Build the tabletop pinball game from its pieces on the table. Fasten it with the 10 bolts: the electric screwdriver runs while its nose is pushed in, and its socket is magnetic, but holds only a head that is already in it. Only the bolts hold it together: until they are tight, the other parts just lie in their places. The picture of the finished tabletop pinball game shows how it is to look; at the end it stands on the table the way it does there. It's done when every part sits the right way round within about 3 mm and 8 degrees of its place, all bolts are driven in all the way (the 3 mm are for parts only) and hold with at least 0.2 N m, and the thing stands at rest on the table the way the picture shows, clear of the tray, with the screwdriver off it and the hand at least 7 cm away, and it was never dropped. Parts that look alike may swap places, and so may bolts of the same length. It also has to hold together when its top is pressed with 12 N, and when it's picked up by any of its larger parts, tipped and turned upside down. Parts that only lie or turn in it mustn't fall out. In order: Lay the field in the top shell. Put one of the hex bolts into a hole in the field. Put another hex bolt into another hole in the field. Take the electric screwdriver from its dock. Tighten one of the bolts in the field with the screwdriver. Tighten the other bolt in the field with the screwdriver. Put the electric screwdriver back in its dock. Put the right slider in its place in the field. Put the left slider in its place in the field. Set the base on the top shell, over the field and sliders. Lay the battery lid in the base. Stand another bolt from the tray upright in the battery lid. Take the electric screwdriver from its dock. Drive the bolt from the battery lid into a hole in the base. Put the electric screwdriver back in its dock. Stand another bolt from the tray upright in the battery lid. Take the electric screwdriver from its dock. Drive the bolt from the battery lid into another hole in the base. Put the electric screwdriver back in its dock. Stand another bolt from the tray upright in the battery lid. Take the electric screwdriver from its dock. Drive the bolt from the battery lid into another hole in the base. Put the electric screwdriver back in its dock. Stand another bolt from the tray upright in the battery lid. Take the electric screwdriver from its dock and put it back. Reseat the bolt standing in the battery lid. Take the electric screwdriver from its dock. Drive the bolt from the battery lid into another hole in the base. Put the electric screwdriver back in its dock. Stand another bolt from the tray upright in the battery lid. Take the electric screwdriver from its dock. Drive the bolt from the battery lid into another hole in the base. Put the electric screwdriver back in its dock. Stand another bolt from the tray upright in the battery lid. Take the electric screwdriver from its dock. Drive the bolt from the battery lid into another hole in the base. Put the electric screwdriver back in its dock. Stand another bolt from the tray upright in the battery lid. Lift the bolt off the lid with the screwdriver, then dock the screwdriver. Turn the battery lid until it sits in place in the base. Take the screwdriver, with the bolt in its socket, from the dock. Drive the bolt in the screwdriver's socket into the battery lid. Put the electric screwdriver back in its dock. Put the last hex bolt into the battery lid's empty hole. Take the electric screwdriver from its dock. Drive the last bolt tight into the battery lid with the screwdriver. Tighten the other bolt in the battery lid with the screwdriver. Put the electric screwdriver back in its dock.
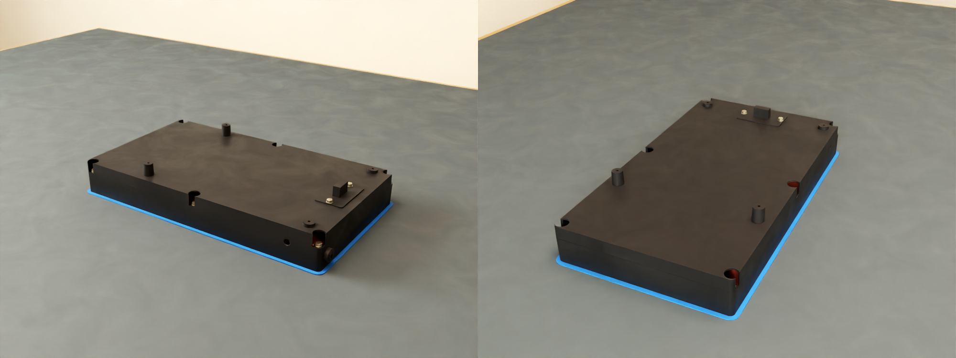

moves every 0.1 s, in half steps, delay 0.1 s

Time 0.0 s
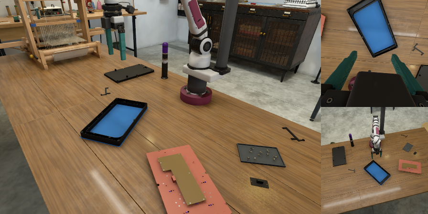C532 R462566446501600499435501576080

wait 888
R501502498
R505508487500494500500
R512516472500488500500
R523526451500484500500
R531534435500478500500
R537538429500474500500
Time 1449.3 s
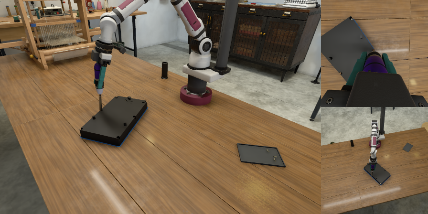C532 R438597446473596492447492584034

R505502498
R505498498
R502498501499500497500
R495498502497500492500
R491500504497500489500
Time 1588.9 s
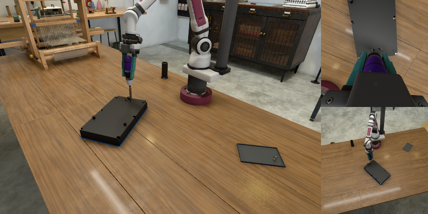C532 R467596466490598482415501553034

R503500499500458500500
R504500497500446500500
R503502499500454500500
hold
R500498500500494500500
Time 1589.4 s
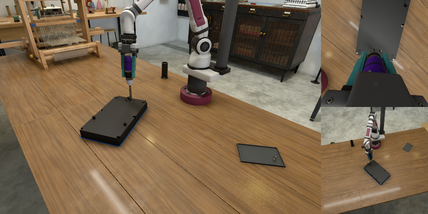C532 R468596466497598479402501521034

hold
hold
hold
hold
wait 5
R500496500
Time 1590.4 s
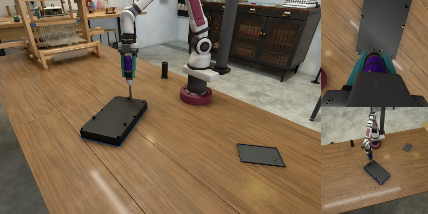C532 R468596466497598479402501520034

R502490501
R502482501
R503476499
R503470499
R500468500
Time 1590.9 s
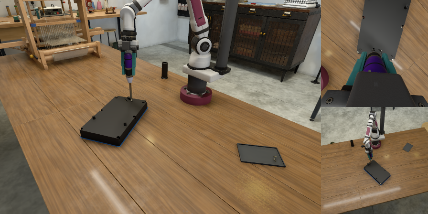C532 R468592466497598479402501520034

R500474500
R500486500
hold
hold
hold
hold
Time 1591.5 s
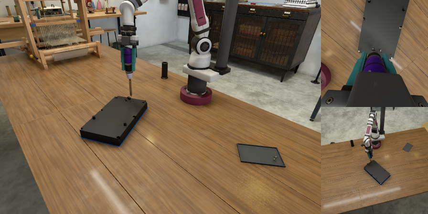C532 R468588466497598479402501520034

hold
hold
hold
hold
hold
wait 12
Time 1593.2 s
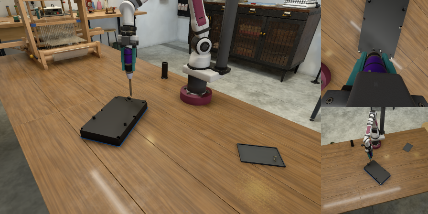C532 R468588466497598479402501520034

hold
hold
hold
hold
hold
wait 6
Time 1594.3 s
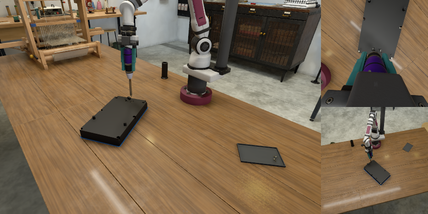C532 R468588466497598479402501520034

hold
hold
hold
hold
hold
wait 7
